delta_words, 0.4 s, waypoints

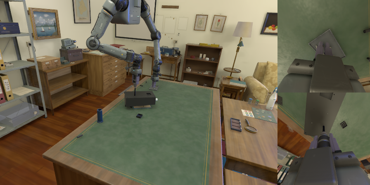R -3 501 1386, 0 100 0, 61 0 -79, 37. L 208 711 1853, -7 100 -3, -50 0 87, 10. Base. Camera 750, 2 40 92, 100 -5 0

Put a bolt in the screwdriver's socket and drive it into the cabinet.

R down 3 near 1 cw 1 close 10 L right 0 open 1 B500500500
